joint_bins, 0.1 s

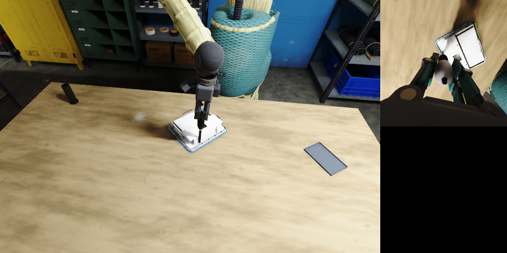R joints 140 4 53 87 -37 -76 125, 698 131 216, -2 -8 -100, -93 -37 4, 32. Torso joints 395. Base. Camera 1216 382 750, -59 -34 -73, -50 87 -1

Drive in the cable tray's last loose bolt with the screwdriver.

128 128 128 128 128 128 128 52 128 128 128 128
